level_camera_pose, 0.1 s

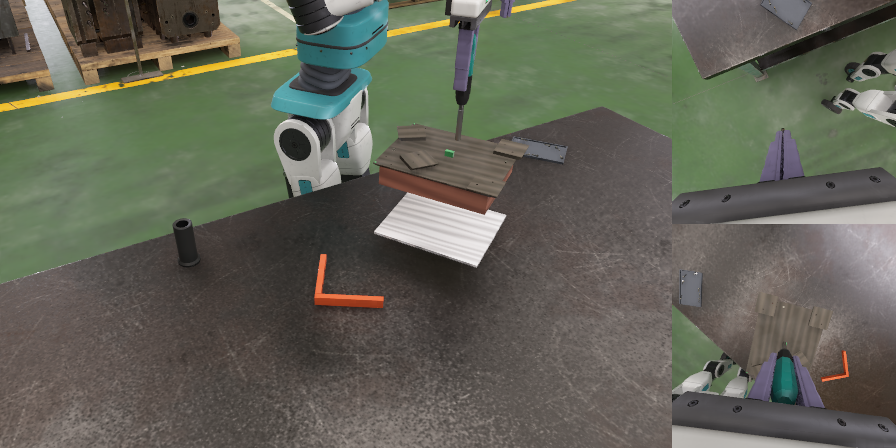R 243 451 1079, 0 100 0, -40 0 -92, 27. L 506 538 1798, 0 100 1, -96 1 -28, 2. Base. Camera 802, 0 59 81, 100 0 0
R561613520500600500460500408027 L627635700500600501404501472002 B500500500

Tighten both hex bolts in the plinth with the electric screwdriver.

R566613519500600500426500433000 L627635700500600501404500472000
